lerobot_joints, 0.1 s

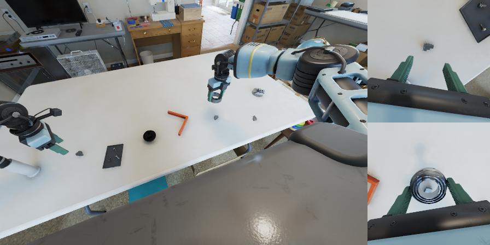R joints 115 41 -112 63 -79 72 12, 610 -380 107, 0 -1 -100, 14 -99 1, 75. L joints 118 50 -113 81 -84 71 -36, 559 377 109, 0 0 -100, -90 -43 0, 64. Torso joints 435. Base. Head -20 53. Camera 168 -26 577, 56 -21 -80, -34 -94 0
{"right_j1.pos": 115.1, "right_j2.pos": 41.2, "right_j3.pos": -112.3, "right_j4.pos": 63.3, "right_j5.pos": -79.4, "right_j6.pos": 71.9, "right_j7.pos": 12.2, "right_grip.pos": 68, "left_j1.pos": 117.5, "left_j2.pos": 50.4, "left_j3.pos": -113.0, "left_j4.pos": 80.5, "left_j5.pos": -84.1, "left_j6.pos": 70.9, "left_j7.pos": -35.9, "left_grip.pos": 58, "t1.pos": 434.9, "forward.pos": 0.0, "left.pos": 0.0, "turn_left.pos": 0.0, "pan.pos": -20.0, "tilt.pos": 53.1}

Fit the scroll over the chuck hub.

{"right_j1.pos": 116.4, "right_j2.pos": 40.5, "right_j3.pos": -112.3, "right_j4.pos": 70.4, "right_j5.pos": -80.9, "right_j6.pos": 71.8, "right_j7.pos": 20.0, "right_grip.pos": 59, "left_j1.pos": 115.3, "left_j2.pos": 49.8, "left_j3.pos": -113.1, "left_j4.pos": 79.3, "left_j5.pos": -84.8, "left_j6.pos": 69.0, "left_j7.pos": -36.1, "left_grip.pos": 45, "t1.pos": 434.9, "forward.pos": 0.0, "left.pos": 0.0, "turn_left.pos": 0.0, "pan.pos": -20.0, "tilt.pos": 53.1}
